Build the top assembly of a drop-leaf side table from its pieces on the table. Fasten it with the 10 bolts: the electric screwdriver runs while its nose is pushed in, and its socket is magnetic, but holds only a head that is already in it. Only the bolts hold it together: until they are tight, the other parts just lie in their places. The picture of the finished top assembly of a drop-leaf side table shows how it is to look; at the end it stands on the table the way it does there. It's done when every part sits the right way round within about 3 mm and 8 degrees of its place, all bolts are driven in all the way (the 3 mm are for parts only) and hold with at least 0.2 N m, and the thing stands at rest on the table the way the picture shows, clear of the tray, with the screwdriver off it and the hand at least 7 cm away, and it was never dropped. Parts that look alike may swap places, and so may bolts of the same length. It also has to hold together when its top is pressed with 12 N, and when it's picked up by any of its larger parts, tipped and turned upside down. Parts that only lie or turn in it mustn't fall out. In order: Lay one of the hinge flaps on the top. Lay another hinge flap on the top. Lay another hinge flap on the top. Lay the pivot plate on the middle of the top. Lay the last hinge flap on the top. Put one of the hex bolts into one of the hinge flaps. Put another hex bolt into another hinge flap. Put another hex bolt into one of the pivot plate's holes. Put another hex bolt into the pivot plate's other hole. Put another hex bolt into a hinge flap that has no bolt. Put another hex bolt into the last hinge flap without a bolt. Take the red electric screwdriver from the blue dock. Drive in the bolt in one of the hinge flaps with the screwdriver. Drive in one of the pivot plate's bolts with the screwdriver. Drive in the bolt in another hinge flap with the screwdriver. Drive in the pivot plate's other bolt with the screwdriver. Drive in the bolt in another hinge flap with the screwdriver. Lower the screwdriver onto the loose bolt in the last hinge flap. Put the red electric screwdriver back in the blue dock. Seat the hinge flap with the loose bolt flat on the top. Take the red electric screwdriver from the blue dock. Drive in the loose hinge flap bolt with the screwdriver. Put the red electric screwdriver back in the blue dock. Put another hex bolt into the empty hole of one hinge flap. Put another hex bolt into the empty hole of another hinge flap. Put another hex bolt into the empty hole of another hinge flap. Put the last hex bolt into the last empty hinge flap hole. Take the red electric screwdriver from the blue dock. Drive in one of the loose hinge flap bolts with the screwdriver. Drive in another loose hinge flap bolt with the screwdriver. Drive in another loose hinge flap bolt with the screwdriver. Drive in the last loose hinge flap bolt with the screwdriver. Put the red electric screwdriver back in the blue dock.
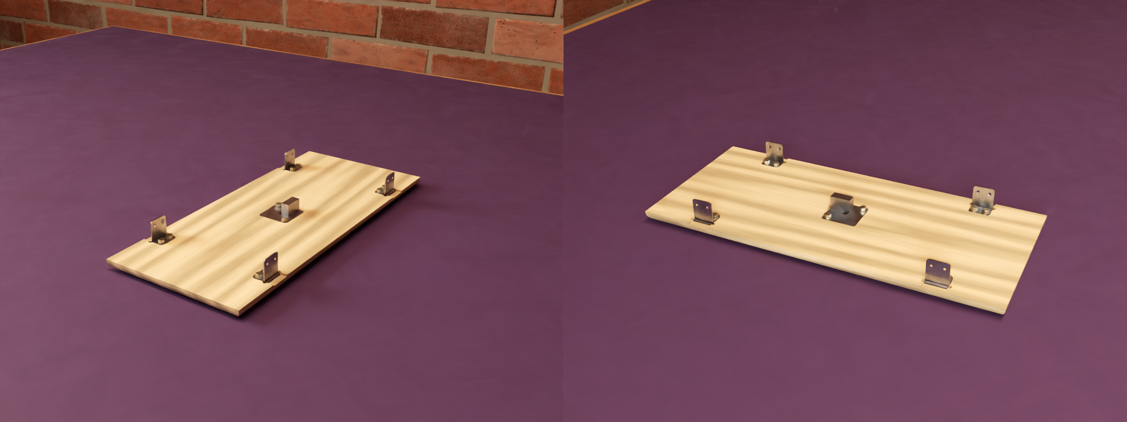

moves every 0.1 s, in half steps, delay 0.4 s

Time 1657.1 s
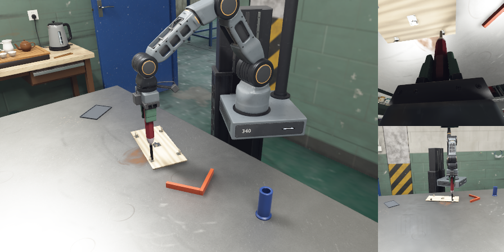C526 R462625520500600500546500411029e527533555

hold
hold
R500518500
hold
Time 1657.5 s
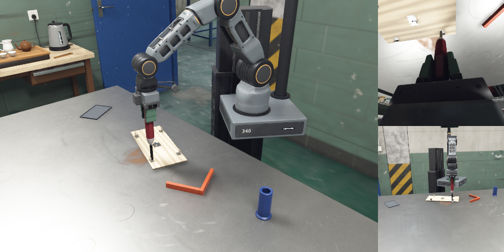C526 R462625520500600500546500411029e527533555

R500518500
hold
R498518499
hold
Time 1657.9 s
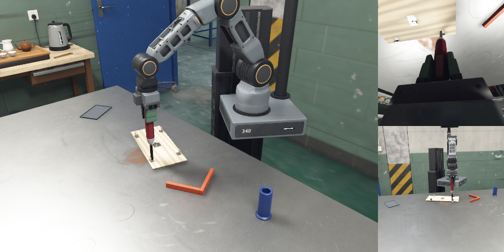C526 R463625520499600500546500411029e527533555

R501518498
hold
hold
hold
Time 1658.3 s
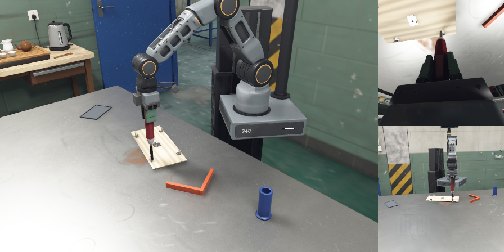C526 R462625520500600500546500411029e527533555

R500518500
hold
hold
hold
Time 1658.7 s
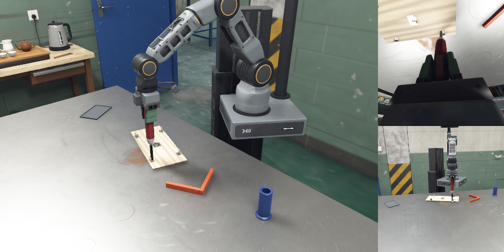C526 R463625520499600500546501411029e527533555

hold
hold
hold
hold
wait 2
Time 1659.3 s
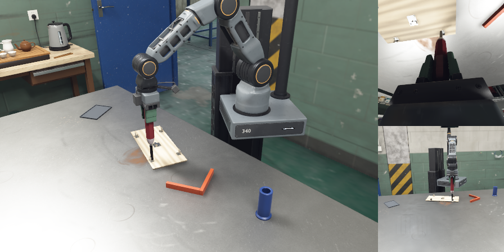C526 R462625520500600500546500411029e527533555

hold
hold
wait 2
R500516500
R500512500
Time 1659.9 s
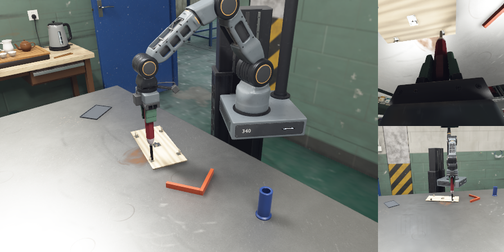C526 R462625520500600500546500411029e527533555

R500508500
R500502500
R502498501
R502498501
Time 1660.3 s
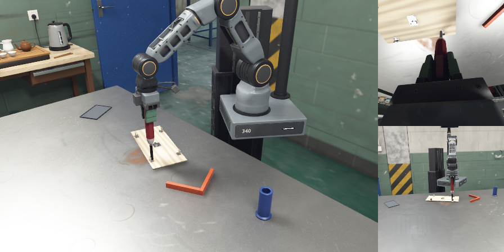C526 R462625520500600500546500411029e527533555

R500500503498500499500
R496500507497500497500
R494500513493500496500
R490500518490500494500
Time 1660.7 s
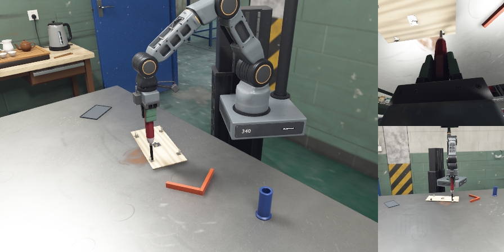C526 R463624520499600500546500411029e527533555

R486502522485500493500
R482504530482500490500
R481506534478502489500
R483508535478502489500
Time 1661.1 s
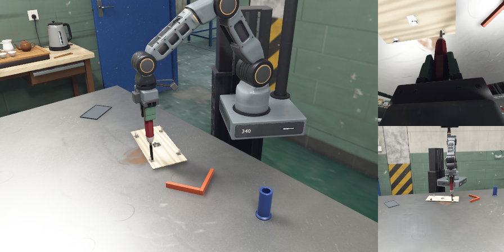C526 R462624522502600495546495411029e527532557

R484510537477500490500
R484510534479500490500
R485512529482500490500
R486510525485500493500
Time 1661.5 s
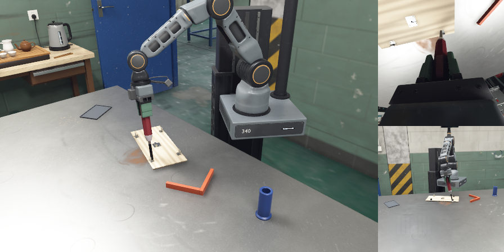C526 R457625530511597477544475414029e522534562

R490510521487500494500
R493506515493500496500
hold
R500500503500502500500
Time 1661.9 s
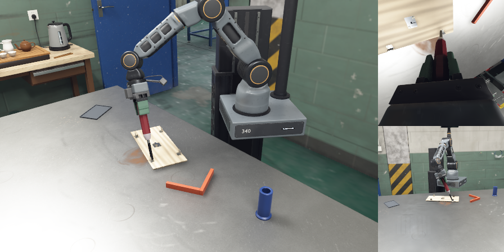C526 R454628536518591463541458419029e516537567

R502496501
R500494503500500500500
R500492500
hold
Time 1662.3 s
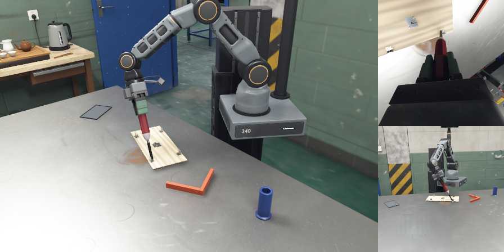C526 R454629538520589459540454421029e514539568

R500498500
hold
hold
hold
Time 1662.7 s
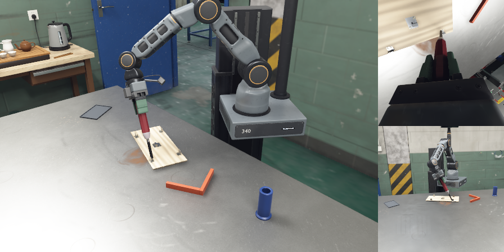C526 R454628538520589459540455420029e515538568

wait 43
R500496500
R502490501
R500480503
R500468506500502500500
R490464523507508504500
R477470557522522508500
R465478583532532512500
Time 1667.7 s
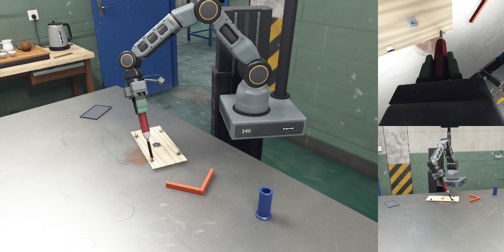C526 R454627538520589459540455420029e515538569

R459480591538534511500
R457482590539534510500
R461486582536532507500
R470490569527526505500
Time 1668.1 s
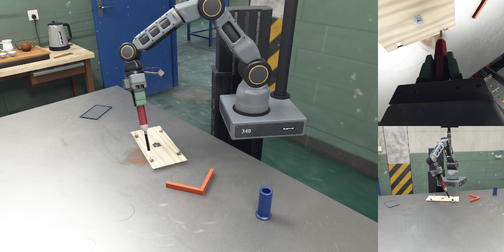C526 R450621547512594468533465412029e520534571

R482492545519518503500
R492494525511510502500
hold
hold
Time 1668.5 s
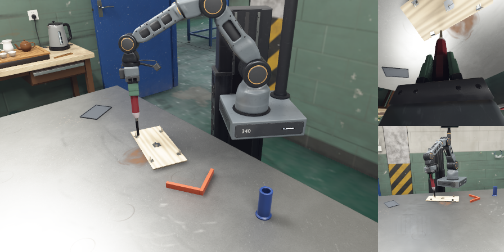C526 R442617566501600493511493401028e519535573

hold
R500498500
hold
hold
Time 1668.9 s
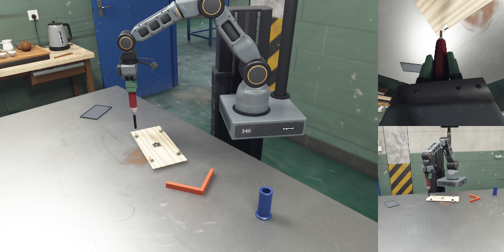C526 R440617570499600500505500400029e519535573

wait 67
R503500497
R505502491
R509508484
R510512479
R507516485
R504518493
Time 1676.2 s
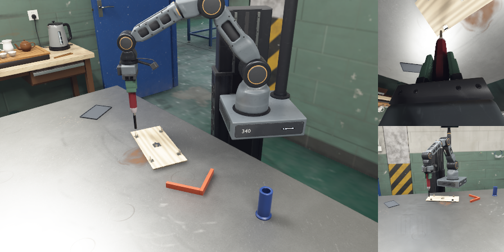C526 R440617569499600500505500400029e519535573

R503516500
R500508500
hold
R500498500
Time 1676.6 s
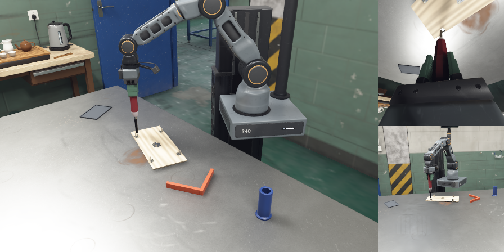C526 R442621566499600500505500400029e519535572

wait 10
R500496500
hold
R498498499
R498500499
R500502500
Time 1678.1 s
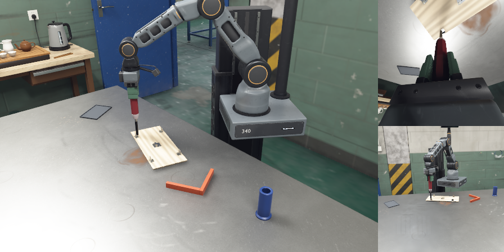C526 R442622566500600500505500400029e518535572

R500502500
R500504500
R500498500
hold
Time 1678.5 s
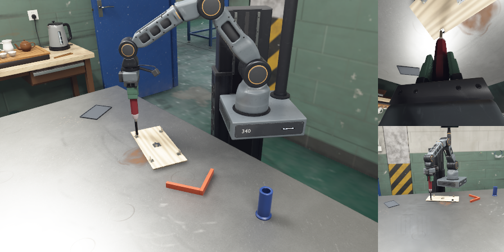C526 R442623566499600500505500400029e518535572

hold
hold
hold
hold
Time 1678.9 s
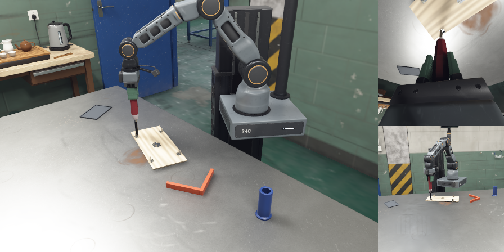C526 R442623566499600500505500400029e518536572

hold
hold
hold
hold
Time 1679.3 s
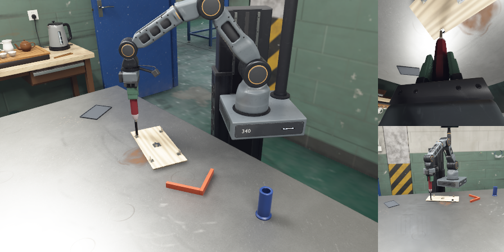C526 R442623566499600500505500400029e518536572

hold
hold
hold
hold
R503500500
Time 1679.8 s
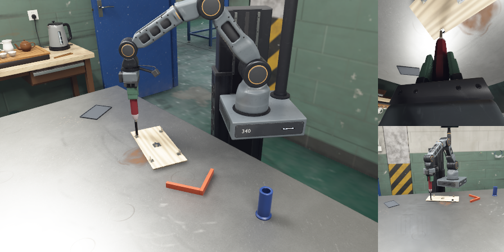C526 R442623566499600500505500400029e518536572

R504502501503502500500
R504504501
R502506501
R503506503
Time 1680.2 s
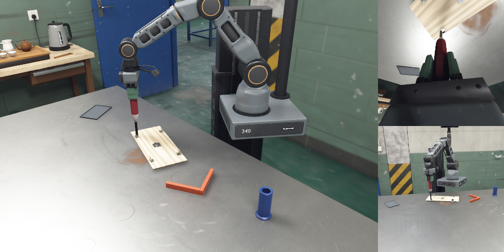C526 R442623566499600500505500400029e518536572

R503508503
hold
R499508502
R500506500
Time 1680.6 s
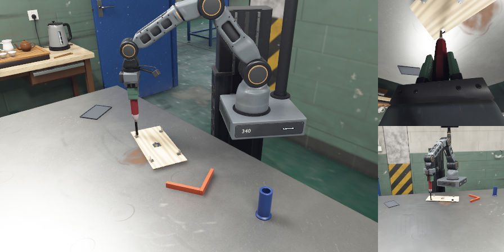C526 R442623566499600500504500400029e518535572

R501504498
R504502498
hold
R506504500
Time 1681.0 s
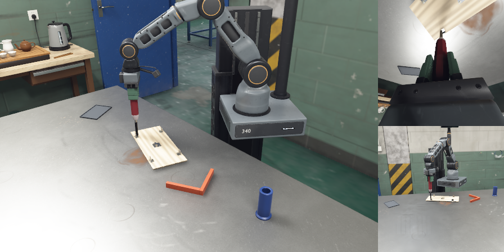C526 R442624566499600500504500400029e518536572

hold
R506504502
R503504503
hold
